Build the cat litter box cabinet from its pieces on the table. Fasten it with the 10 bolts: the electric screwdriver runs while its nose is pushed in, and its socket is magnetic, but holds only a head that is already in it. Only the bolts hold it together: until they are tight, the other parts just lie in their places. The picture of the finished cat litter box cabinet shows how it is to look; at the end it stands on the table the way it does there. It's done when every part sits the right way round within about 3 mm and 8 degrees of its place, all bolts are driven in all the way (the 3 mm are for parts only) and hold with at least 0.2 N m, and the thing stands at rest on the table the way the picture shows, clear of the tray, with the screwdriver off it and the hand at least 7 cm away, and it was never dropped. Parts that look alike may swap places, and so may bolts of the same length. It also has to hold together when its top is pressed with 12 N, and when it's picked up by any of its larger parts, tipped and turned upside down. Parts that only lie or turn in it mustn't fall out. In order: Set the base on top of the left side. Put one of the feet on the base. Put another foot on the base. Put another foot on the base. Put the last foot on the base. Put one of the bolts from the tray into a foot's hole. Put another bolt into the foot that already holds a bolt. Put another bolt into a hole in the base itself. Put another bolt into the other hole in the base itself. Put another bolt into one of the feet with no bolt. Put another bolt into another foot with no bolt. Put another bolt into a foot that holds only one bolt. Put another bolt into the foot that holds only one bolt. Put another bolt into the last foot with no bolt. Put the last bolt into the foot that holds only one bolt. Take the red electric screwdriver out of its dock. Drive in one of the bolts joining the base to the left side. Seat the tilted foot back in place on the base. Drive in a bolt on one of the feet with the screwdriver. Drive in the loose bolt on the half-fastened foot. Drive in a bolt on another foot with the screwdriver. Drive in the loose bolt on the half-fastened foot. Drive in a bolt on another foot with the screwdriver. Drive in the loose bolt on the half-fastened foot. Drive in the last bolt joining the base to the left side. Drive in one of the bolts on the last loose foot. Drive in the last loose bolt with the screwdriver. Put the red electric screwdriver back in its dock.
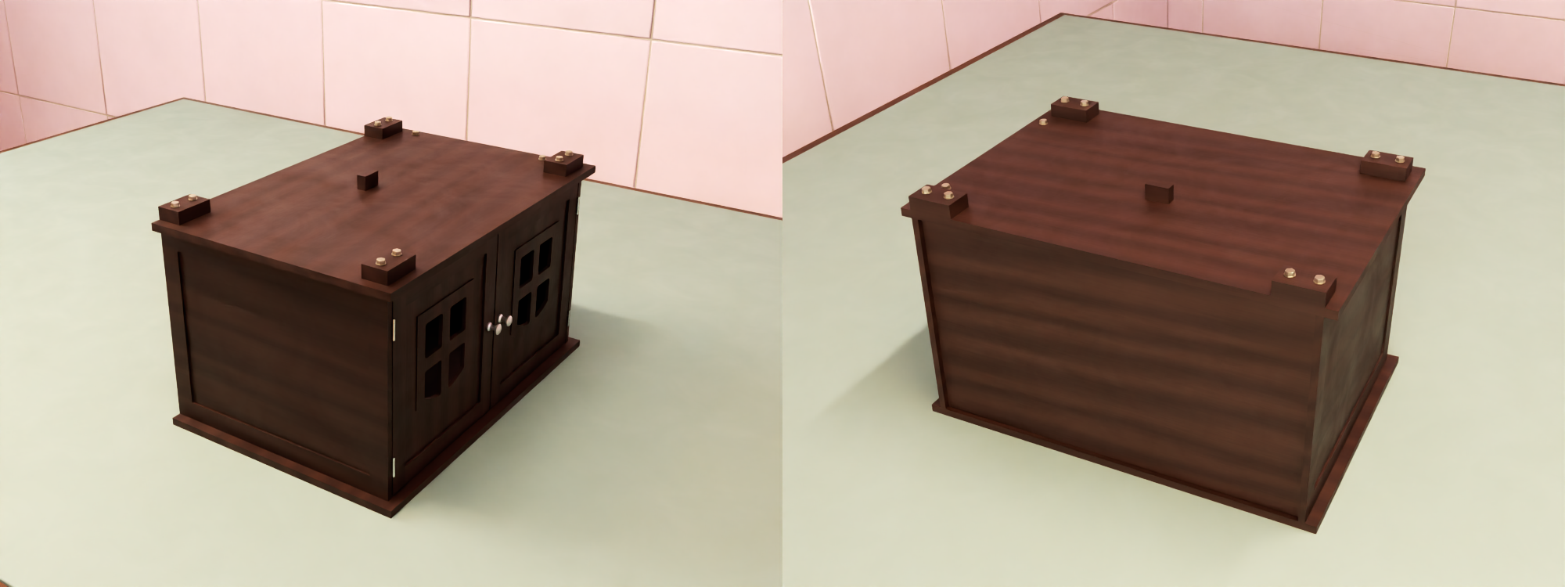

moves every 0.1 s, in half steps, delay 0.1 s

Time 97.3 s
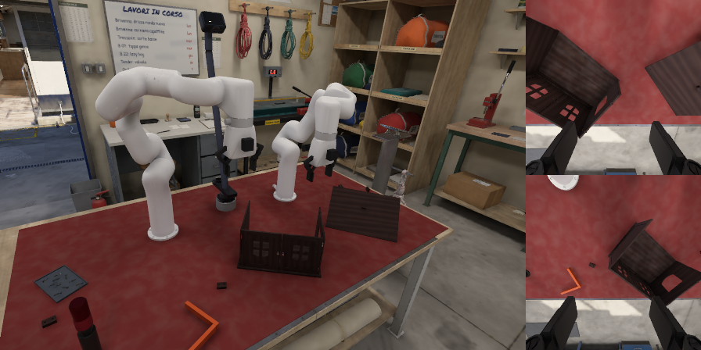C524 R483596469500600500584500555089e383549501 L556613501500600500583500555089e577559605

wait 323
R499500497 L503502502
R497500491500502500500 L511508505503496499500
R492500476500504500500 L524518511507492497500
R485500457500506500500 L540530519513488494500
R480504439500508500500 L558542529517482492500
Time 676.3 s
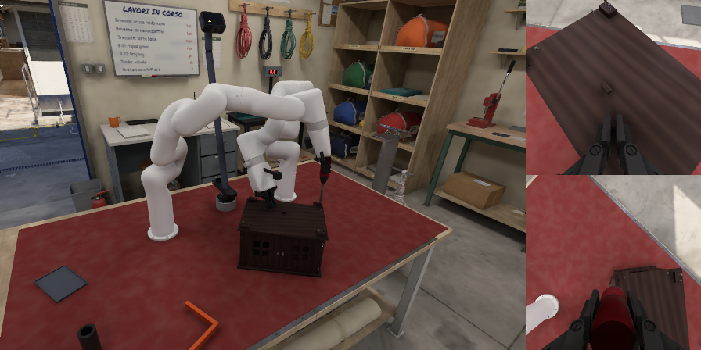C524 R562602500532595496479503402036e436557499 L512640493540581457427500431007e533547604

hold
hold
hold
hold
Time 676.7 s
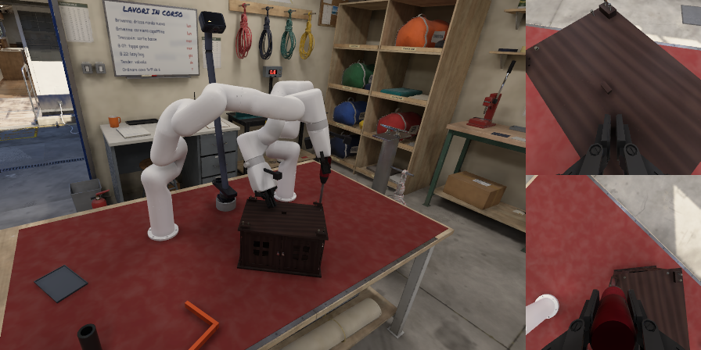C524 R562602500532595496479503402036e436557499 L512640493540581457427500431007e533547604

hold
hold
hold
hold
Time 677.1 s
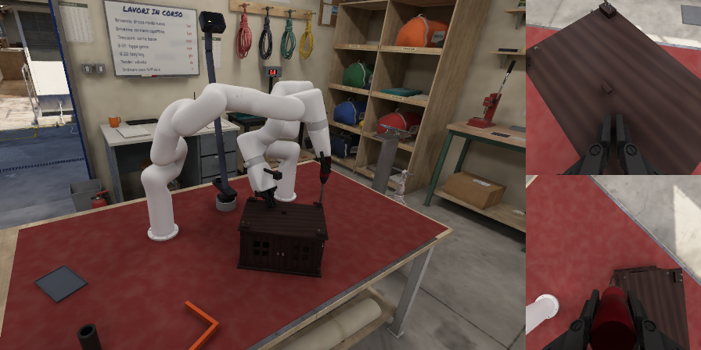C524 R562602500532595496479503402036e436557499 L512640493540581457427500431007e533547604

hold
hold
R497518493
hold
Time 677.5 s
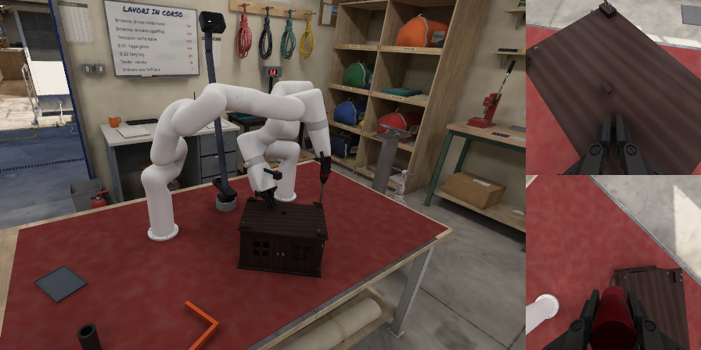C524 R562602500532595496479503402036e436557499 L512640493540581457427500431007e533547604

hold
hold
hold
hold
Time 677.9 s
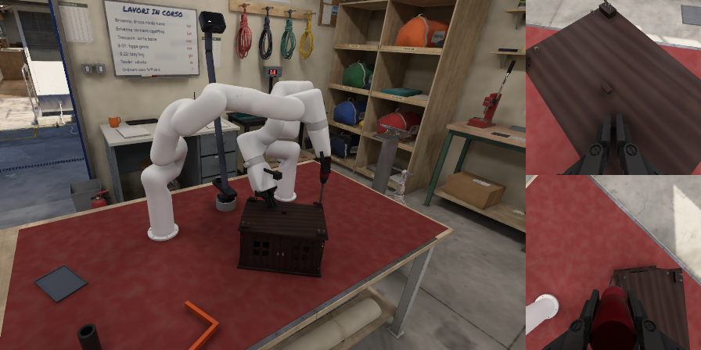C524 R562602500532594495479502402036e436557499 L512640493540581457427500431007e533547604

hold
hold
hold
hold
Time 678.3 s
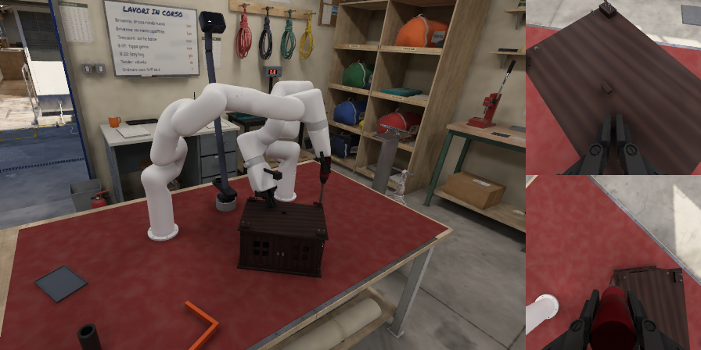C524 R562602500532594495479502402036e436557499 L512640493540581457427500431007e533547604

hold
R497516491
hold
hold
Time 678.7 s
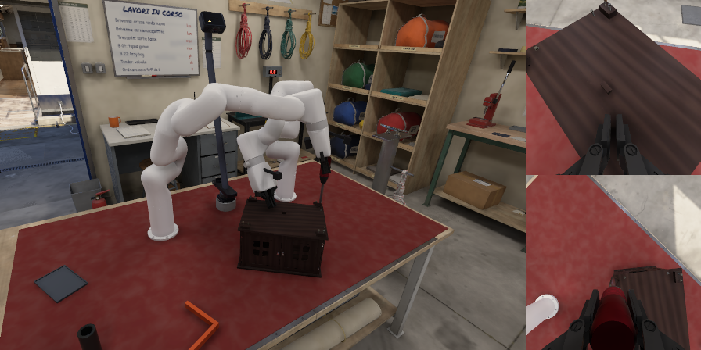C524 R562602500533594496479503402036e436557499 L512640493540581457427500431007e533547604

hold
hold
hold
hold
hold
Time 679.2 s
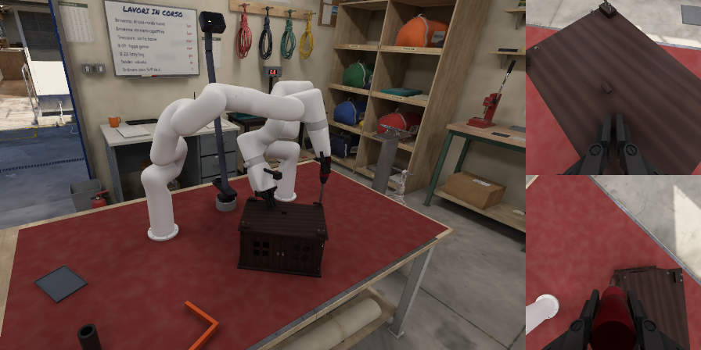C524 R562602500533594496479503402036e436557499 L512640493540581457427500431007e533547604

hold
hold
hold
hold
